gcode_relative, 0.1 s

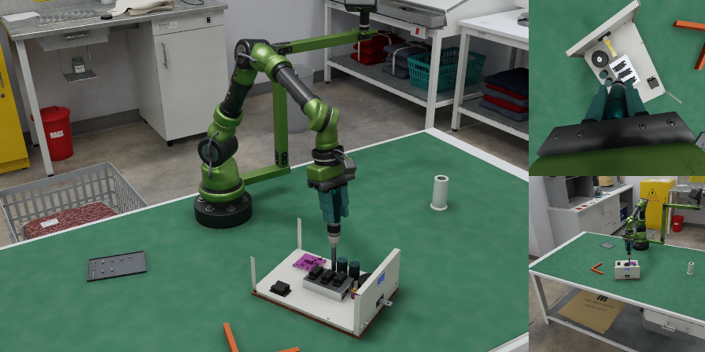R 462 81 211, 19 3 -98, 11 -99 -1, 31. Camera 1417 -569 905, -79 40 -46, 47 88 -4

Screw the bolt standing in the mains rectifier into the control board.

G91 G1 X0.0 Y0.0 Z0.0 A0.0 B0.0 C0.0 S0.1
